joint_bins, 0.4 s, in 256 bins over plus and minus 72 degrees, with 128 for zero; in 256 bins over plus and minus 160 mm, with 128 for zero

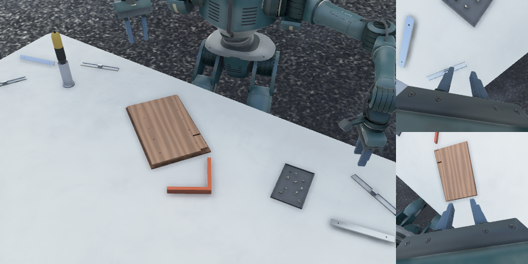R joints 111 70 -80 122 -72 93 15, 382 -250 1043, 23 20 -95, 64 -77 -1, 38. L joints 95 59 -99 61 -85 87 -76, 526 494 867, 0 0 -100, -98 -22 0, 38. Torso joints 305. Base. Camera 1411 269 1692, -70 -21 -68, -30 95 1

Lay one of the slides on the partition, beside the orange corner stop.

128 128 128 128 128 128 128 87 128 128 128 128 128 128 128 88 128 114 132 128
